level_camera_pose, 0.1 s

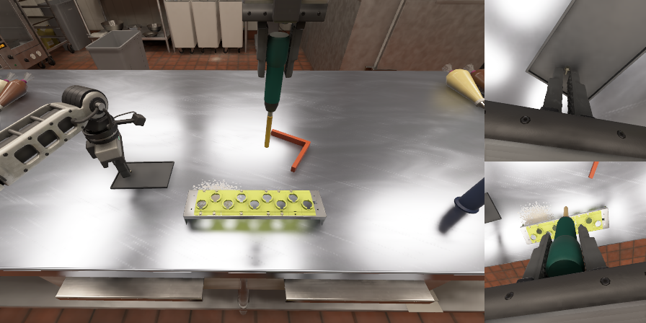R 55 143 364, 0 100 4, 100 0 0, 34. L -323 435 399, 0 100 0, 43 0 -90, 8. Base. Head 0 45. Camera 450, 0 71 71, 100 0 0
R514536341500600504600500500034 L419609350500600500543500410008 B500500500 E500500

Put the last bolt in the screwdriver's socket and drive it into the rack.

R514535341500600504600500500025 L419609350500600500543500410005
